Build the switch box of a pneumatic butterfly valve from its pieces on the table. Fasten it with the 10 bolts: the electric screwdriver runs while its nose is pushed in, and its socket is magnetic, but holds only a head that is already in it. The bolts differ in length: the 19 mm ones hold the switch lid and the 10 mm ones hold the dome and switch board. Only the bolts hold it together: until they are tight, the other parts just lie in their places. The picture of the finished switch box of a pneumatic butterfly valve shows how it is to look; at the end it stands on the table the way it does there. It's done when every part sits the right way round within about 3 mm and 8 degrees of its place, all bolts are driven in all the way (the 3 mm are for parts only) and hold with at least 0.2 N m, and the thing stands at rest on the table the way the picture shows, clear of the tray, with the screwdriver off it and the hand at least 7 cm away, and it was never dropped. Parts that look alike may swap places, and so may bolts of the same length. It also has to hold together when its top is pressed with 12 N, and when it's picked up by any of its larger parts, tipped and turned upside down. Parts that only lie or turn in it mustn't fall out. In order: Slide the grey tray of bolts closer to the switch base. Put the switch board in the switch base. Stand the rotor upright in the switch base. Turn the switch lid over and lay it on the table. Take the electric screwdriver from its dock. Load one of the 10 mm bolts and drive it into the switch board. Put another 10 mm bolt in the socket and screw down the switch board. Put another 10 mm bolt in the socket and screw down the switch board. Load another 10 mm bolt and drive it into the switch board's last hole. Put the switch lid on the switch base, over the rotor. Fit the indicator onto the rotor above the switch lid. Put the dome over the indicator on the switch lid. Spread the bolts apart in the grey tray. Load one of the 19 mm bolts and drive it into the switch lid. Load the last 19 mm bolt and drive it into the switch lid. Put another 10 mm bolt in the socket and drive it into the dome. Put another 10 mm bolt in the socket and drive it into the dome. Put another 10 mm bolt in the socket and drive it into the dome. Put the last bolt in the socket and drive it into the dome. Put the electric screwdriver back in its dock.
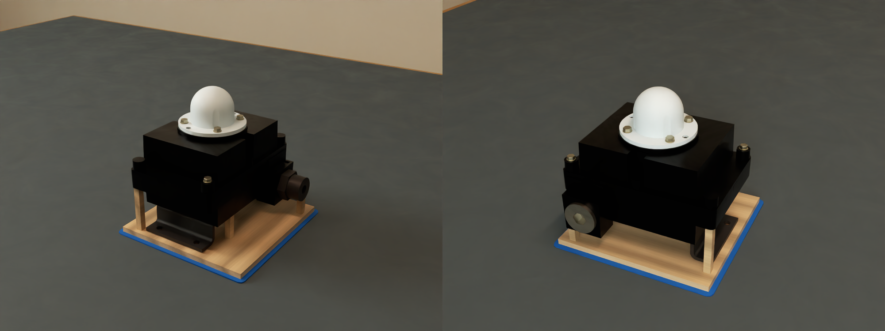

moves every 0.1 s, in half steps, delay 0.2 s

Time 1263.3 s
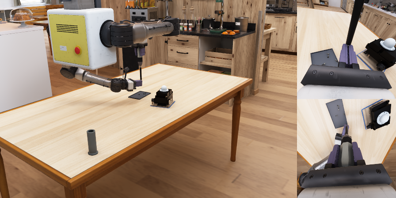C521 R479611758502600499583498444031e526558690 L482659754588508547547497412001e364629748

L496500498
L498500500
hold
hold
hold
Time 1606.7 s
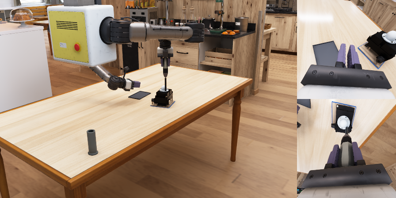C521 R518622722501600501600499499031e553561648 L479661753587520545547497412009e379604767

hold
hold
hold
Re477650479
hold
L496500500
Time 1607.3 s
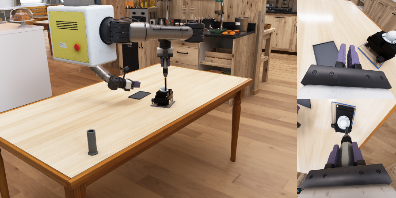C521 R518621722502600501600498499031e553561648 L479661753587520545547497412009e379604767

hold
hold
hold
hold
hold
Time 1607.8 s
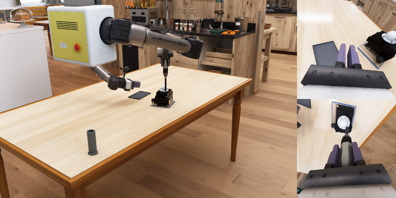C521 R518622722501600501600499499031e551580645 L478661753587520545547497412009e379604768

hold
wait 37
R500508500
R500502500
R500490500
R498476500
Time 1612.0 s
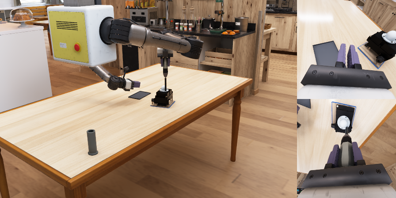C521 R518622722502600501600498499031e550580645 L478661753587521545547497412009e379604768

R498458500
R500438502
R504440502
R502454500
R500474498
